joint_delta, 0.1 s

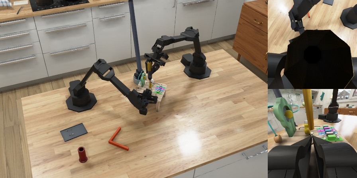R joints 39 35 91 74 89 54, 271 -43 117, -73 65 -23, 67 74 -1, 2. L joints 68 24 52 0 77 -1, 271 -49 271, 17 -43 -89, -93 -36 0, 28. Camera 1589 -671 1310, -73 28 -63, 37 93 -1

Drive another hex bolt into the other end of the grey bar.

R500500500500500500498 L500500501499500501495
